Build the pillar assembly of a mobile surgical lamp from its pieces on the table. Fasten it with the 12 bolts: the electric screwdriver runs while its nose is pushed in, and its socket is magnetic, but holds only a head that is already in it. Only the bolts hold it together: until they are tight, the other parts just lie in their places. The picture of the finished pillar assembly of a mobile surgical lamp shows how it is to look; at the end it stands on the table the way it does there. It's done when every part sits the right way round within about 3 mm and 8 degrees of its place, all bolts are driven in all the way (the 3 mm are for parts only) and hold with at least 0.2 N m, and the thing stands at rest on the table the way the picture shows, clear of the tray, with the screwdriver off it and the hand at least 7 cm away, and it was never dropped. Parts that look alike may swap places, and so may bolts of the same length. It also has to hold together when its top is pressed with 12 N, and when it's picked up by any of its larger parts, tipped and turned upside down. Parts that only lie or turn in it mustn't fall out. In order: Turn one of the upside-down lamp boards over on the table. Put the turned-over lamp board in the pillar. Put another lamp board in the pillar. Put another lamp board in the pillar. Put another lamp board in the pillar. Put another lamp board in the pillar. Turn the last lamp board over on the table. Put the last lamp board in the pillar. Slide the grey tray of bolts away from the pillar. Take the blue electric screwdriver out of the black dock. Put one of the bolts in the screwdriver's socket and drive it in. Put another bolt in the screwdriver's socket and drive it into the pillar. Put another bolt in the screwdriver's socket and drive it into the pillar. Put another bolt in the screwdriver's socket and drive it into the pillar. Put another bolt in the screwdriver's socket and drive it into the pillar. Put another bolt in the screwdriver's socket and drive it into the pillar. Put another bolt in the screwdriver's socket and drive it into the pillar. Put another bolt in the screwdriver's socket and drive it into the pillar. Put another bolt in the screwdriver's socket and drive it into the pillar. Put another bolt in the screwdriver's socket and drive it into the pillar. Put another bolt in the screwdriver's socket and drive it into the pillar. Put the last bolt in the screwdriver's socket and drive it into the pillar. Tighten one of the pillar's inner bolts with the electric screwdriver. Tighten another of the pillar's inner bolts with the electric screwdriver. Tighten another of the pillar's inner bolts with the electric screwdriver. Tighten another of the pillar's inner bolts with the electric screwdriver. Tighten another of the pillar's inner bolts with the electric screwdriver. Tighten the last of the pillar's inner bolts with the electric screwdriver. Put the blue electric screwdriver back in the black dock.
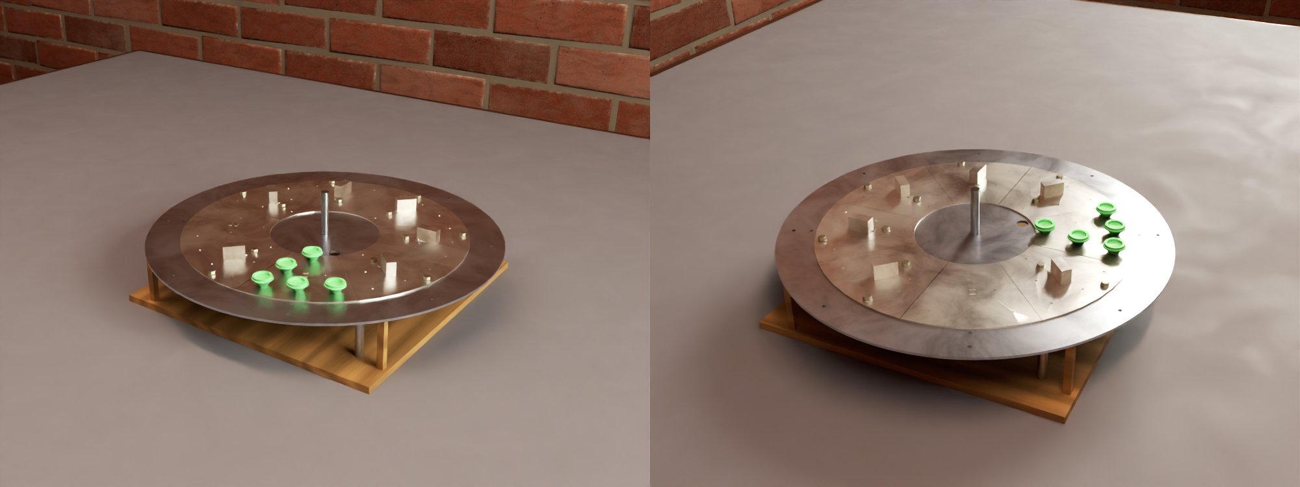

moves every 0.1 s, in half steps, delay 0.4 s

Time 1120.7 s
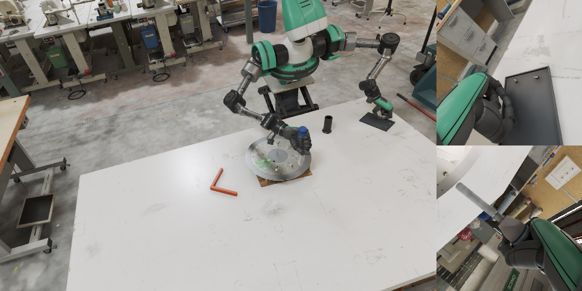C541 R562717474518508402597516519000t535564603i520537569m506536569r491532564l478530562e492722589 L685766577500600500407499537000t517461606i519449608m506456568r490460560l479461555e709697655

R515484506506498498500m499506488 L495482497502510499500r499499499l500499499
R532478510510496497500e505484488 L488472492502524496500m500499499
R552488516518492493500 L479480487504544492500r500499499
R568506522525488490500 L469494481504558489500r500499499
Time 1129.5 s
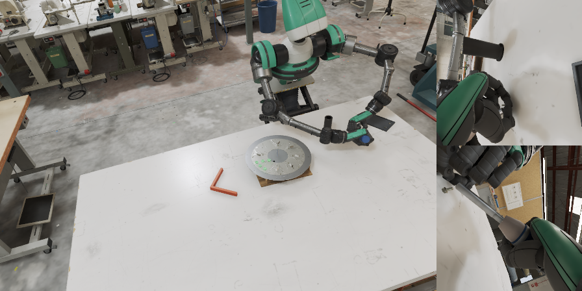C541 R648754514568559456573445540000t535564603i520537569m505536569r491532564l478530562e542735584 L642766548490585448598500481000t515459605i520451607m507455563r490457556l478458551e702706640

R501504504
R502504506
R504504507r498510491
R505502509
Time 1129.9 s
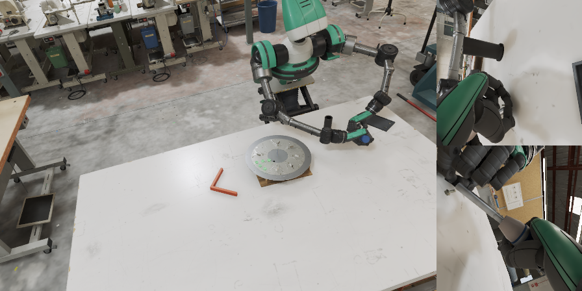C541 R648755515568559456573445540000t535564603i520537569m505536569r491532564l478530562e542736585 L642766548490585448598500481000t515460605i520451607m507455563r490457556l478458551e702706640

R505504509
R505504509500502500500
R506504508m501507488
hold
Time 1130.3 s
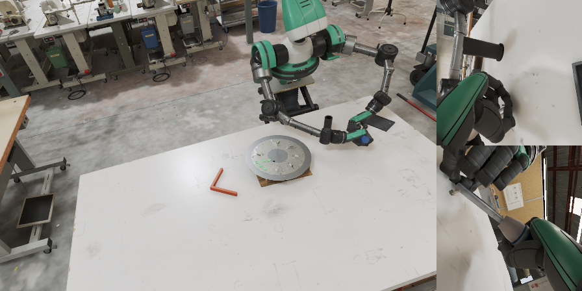C541 R648755515568559457573445540000t535564603i520537569m505536569r491532564l478530562e542736585 L642766548490585448598500481000t516460605i520451607m507455563r490457556l478458551e702706640

R502502506 Lt501495498
R501500504r499510491l501509487 Lt500496499i500503499m500500502r500501501l500500501
R503496500 Lr500501502l500501502
R502494496 Lm500501503r500501502
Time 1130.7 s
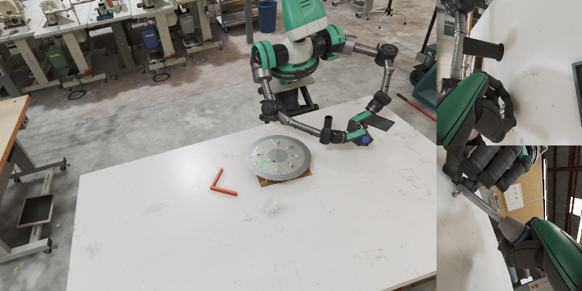C541 R649756516568559457573445540000t535564603i520537569m506536569r490531564l478530562e542736585 L642766548490585448598501481000t518460606i520451607m507455563r490457556l478458551e702706640

R501494494m500507488
R498492494 Lr500500501l501500501
Lt501496498m500500501r500500501
R497496497 Lt501495498i501503498
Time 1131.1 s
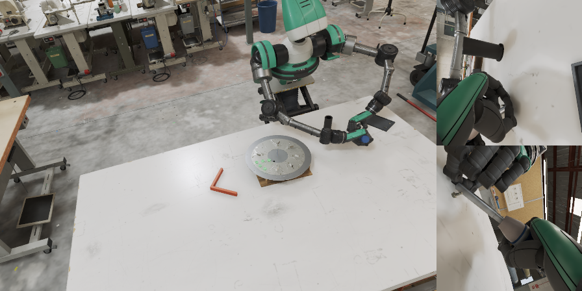C541 R649756516568559457573445541000t535564603i520537569m506536569r491531564l478530562e542736585 L643766548490585448598501481000t517460606i520451607m507455565r490458558l478459552e702706640

Rr499510492 Lt501494497i501504497m500499499r500500499l500500499
Lm500499498r500499498l500499498
Lt501494497m500499498r500499498
Li501505497m500500498r500499498
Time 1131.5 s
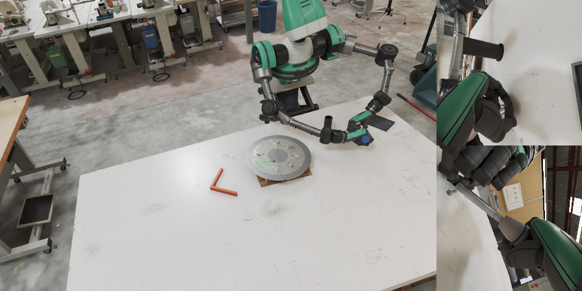C541 R648755515568559456573445540000t535564603i520537569m506536569r491531564l479530562e542736585 L642766548490585448598500481000t517460606i520450607m507456566r490458559l479459554e702706640

Ll500500499
R499496498r499510491 Lm500500499
R497496497
R499494496
R501494494
R499494496m499507488
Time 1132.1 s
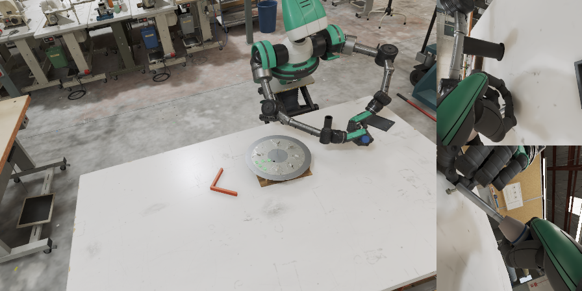C541 R648755515568558456573445540000t535564603i520537569m506536569r491532564l479530562e542736585 L642766548490585448598500481000t518459606i522451607m507455563r490457556l478458551e702705640

R499496498
Lm500500499
Rl500509487
Rm500507488
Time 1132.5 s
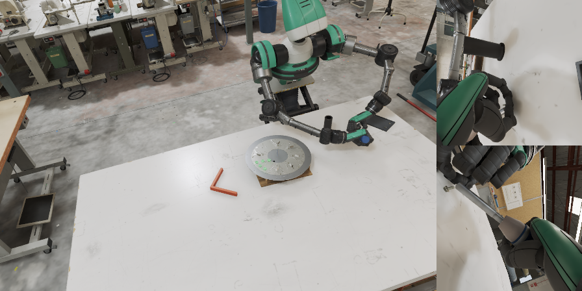C541 R648754514568558456573445540000t535564603i520537569m506536569r491532564l479530562e542735584 L642766548490585448598500481000t518459606i522451607m507455563r490457556l478459551e702705640

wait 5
Ri500507487
hold
R500496500
R497488487 Lt500497498i498502498m500500502r500501501l500500501
R490474469m501507488 Lt500502500i498497500m500501507r499500503l501501503
R472456466494502502500e485474479 Lt500506501i498491501m500500508r500502508l501502507
R452440470487504506500i501507487 Li499490501m500500506r500501505l500501504
R434432477481504508500 Lt500505501i498490502m499500505
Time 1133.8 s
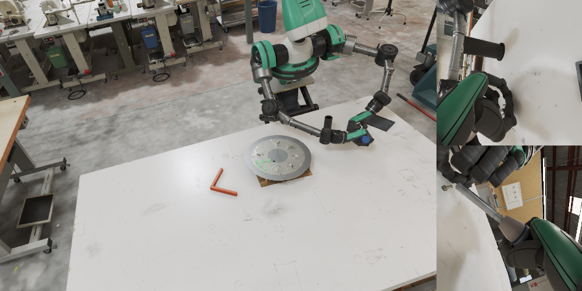C541 R648754513568558456573445540000t535564603i520537569m505536569r491532564l478530562e542735584 L642766548490585448598500481000t518459606i522451607m507455562r490457556l478459551e702705640

R429428483476504509500 Li498493502m499501504r500500502l500500502
R422434494469506510500m500507488e412488495 Lt500503501m500500502l500500502
R417438506463508512500 Lm500500501
R414446522460508515500 L499488498t501502501i499497502r500501502l501501502
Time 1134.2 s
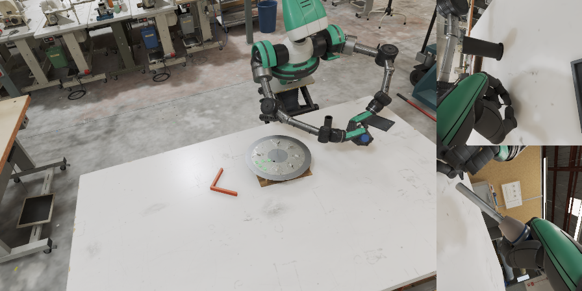C541 R642746507566557452575448541000t535564603i520537569m506536569r491532564l478530562e539731581 L643766548490585448598501481000t517463606i519444606m507456570r490459563l479460557e702706640

R416450533457508514500 L497472497t501498499i500501500r500501501l501501501
R416454536456508516500 L496460485510500497500t501494498i501505498m500500497r500500498l501500498e490476475
R416456533453508515500 L495456473526500494500t500493497i501507497r500500497
R415454529453508515500e407468538 L492458460540500492500m500500497r500500497l501500497
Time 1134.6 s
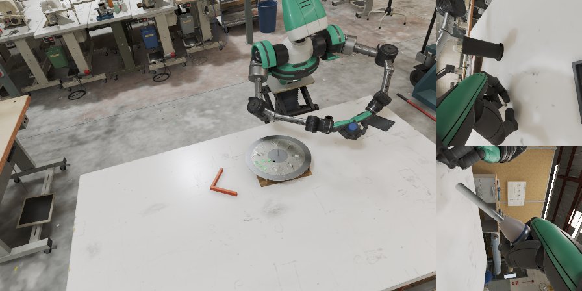C541 R625731505560549437580464548000t535564603i520537569m506536569r491532564l478530562e520729580 L642766548490585448598500481003t517466606i518439607m506456574r490459565l478460558e702706640

R417454525456510516500 L492468452549500490500t499504502i499498502m500500502r500500502l500500502
R424446518463508512500 L490474454546500490500m500500502r500500502l500500502
R437442515474506509500i501506487 L490476459539500491500t500505502m500500502r500500502l500500502
R456450510484504506500m499507488 L493482470532500492500i500499500m500500502r500500501l500500501
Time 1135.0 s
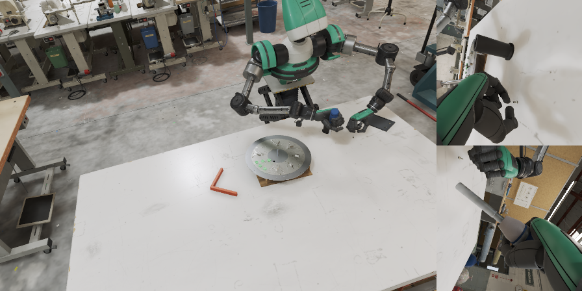C541 R607720511551531419586490550000t535564603i520537569m506536569r491532564l478530562e498725587 L642759545491589456598500481000t518461604i519442606m506456572r490459564l479461557e699702634

R474466503493502504500 L494486477523500494500
R487484500 L497494487515500496500
L499498496
Rm500507488
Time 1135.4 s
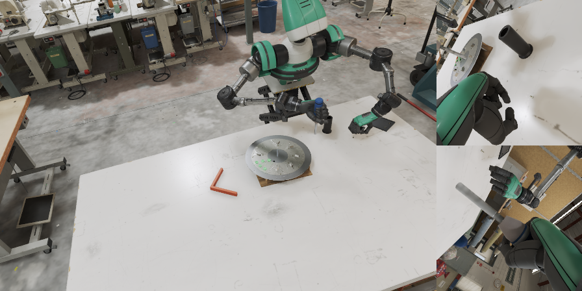C541 R591709515544511411589511545000t535564603i520537569m506536569r491532564l478530562e482717595 L640754537497599488598501481001t517465606i518441608m506456573r490460565l479461559e682698615

R501496502
hold
hold
hold
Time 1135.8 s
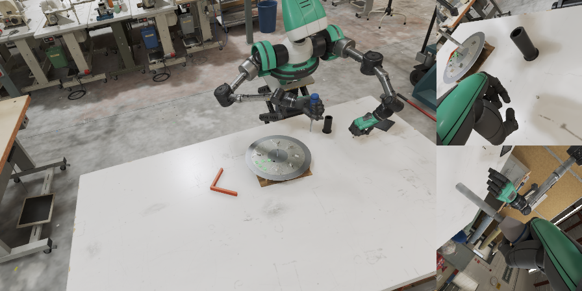C541 R587705516543508410589514544000t535564603i520537569m505536569r491532564l478530562e480715596 L639752534500600500598500480002t518466606i518440608m506457574r490460566l479461559e669697607

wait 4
Ri502507487
hold
hold
Rm501507488
hold
Ri501507487
Rr498510491
Rm500507488
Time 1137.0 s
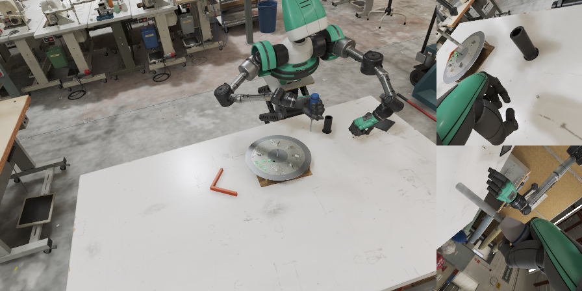C541 R587705516543508410589514544000t535564603i520537569m506536569r491531564l478530562e480715596 L640752534500600500598500481002t518466606i518440608m506457574r490460566l479461559e669697607

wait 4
Ri500507487l501509486
Rm499507488 L501500502500496500500
L501502504500484500500
L501506507500468500500e553494529
L502508512500452500500
L501508514500440500500
Ri501507487m500507488r499510492 L503510516498434501500
L503510516498430501500e563480557
Rl500509487 L503512516498430501500
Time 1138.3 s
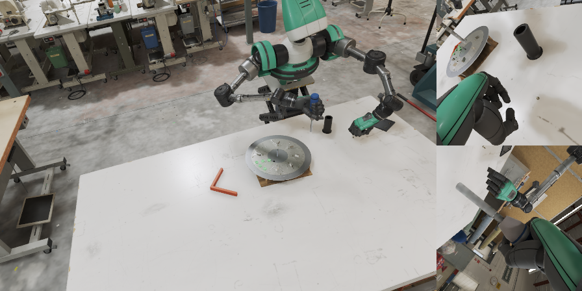C541 R587705516543508410589514544000t535564603i520537569m505536569r491531564l479530562e480715596 L640753534501600500600499492002t518466606i518440608m506457574r490460566l479461559e675697610

L501512517500430500500
L501514517500428500500e527456532
L501510514498430501500
Rr499510491 L501510514498432501500
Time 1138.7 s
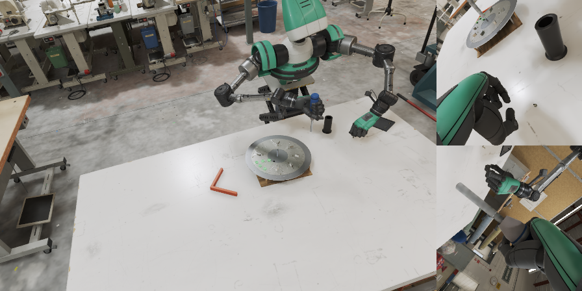C541 R587705516543508410589514544000t535564603i520537569m505536569r491531564l479530562e480715596 L640756537501600501592499539002t518466606i518440608m506457574r490460566l479461559e690694622

L500508516500434500500e501472507
L500512516500434500500
L503514513500430500500
L503510510500432500500
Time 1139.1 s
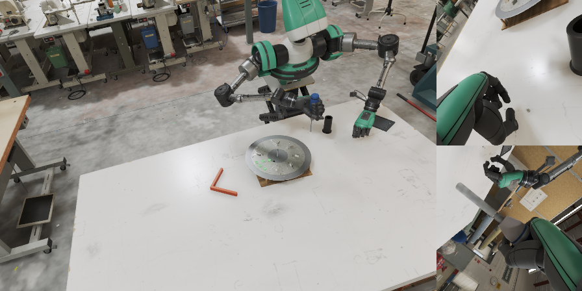C541 R587705516543509410589514544000t535564603i520537569m505536569r491532564l478530562e480715596 L641759541501600501560499580002t518466606i518440608m506457574r490460566l479461559e696686629

Rm501507488 L500508510499438498500
L500506510499452498500
L499506508500464500500
L501502504500480500500
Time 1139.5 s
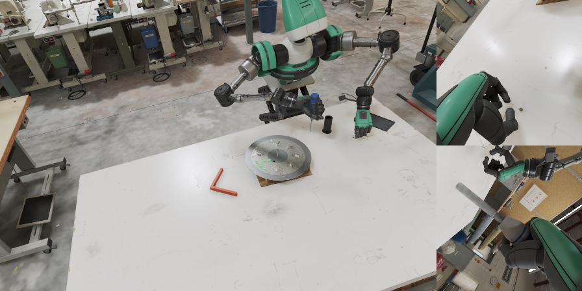C541 R587705516543508410589514544000t535564603i520537569m505536569r491531564l478530562e480715596 L641762544500600501509499600002t518466606i518440608m506457574r490460566l479461559e695683629

Ri502507487m500507488
hold
hold
hold
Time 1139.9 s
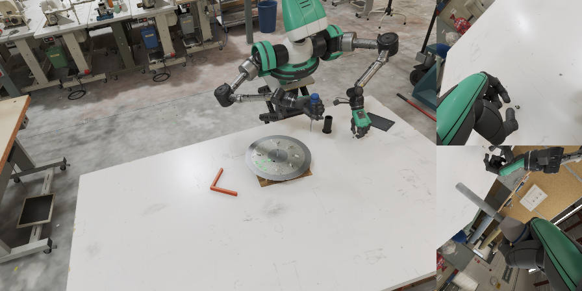C541 R587705516543508410589514544000t535564603i520537569m506536569r491531564l478530562e480715596 L641763546500600500479500598002t518466606i518440608m506457574r490460566l479461559e694684626

hold
Ri501507487
Rl500510487
hold
Rm499507488
hold
hold
hold
Ri500507487
Rm500507488
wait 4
Ri501507487
Rl501510488
hold
Rr499510492
hold
hold
Rl500509487
hold
hold
hold
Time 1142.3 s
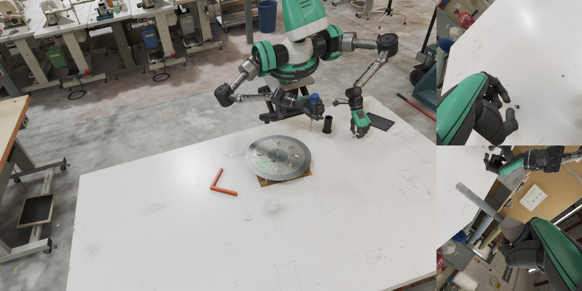C541 R587705516543508410589514544000t535564603i520537569m506536569r491531564l478530562e480715596 L642763546500600500476500597002t518466606i518440608m506457574r490460566l479461559e694684626

Rm501507488
hold
hold
hold
Rm500507488l500509487
hold
Ri502507487
Rr498510491
hold
hold
hold
Ri501507487r499510491
hold
Rm499507488
hold
hold
hold
hold
Rm500507488
hold
Ri500507487
hold
hold
hold
hold
Ri501507487
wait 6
Rm501507488
hold
hold
hold
Rm500507488
L511498504500498500500t500495500i501505500
L532496510500496500500e512492518
L541500512500496500500i500505500
L536508512500496500500i500505500
Ri502507487 L523512509
L510506502t500497500
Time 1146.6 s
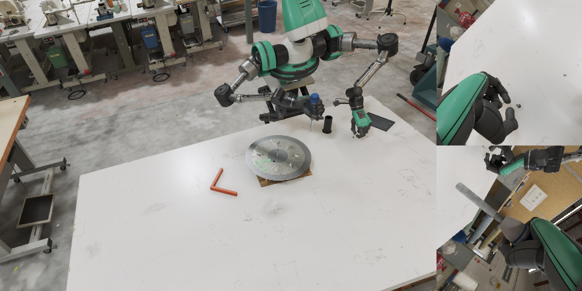C541 R587705516543508410589514544000t535564603i520537569m506536569r491531564l478530562e480715596 L643763546500600500475500597000t518463606i519443608m506457574r490460566l479461559e694684627

Lt500496500
Lt500500499i500502498
Lt500498498i501505497m500500498r500500499l500500499
Ri501507487m499507488 Lt501495497i502507496m500500497r500500497l500500497
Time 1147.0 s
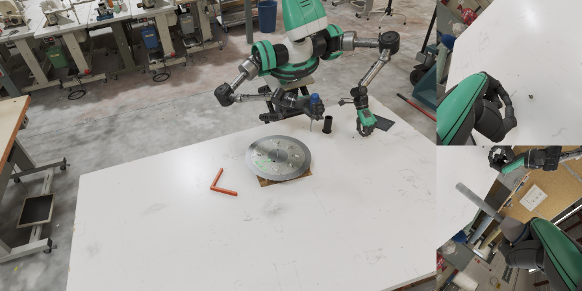C541 R587705516543508410589514544000t535564603i520537569m506536569r491531564l478530562e480715596 L650765548500600500473500596000t518461606i519448609m506457574r490460566l479461559e697684631

Lt501494497i501507496m500500497
L497500500m500500497r500500497l501500497
L492502499m500500497r500500497l501499498
Rm500507488 L479504497m500500497r500500497l501499498
L467502491m500500497r500500497l500500498
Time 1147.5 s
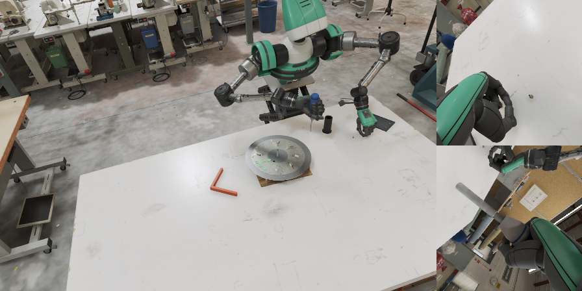C541 R587705516543508410589514544000t535564603i520537569m505536569r491531564l478530562e480715596 L650765548500600501473499596000t518460606i520449607m506457572r490460564l479461557e697684631

L446500485m500500497r500500497l500500498
L435496481m500500497l500500498e461498457
L454492489m500500497r500499498l500499498
Ri500507487 L482486497i501505497
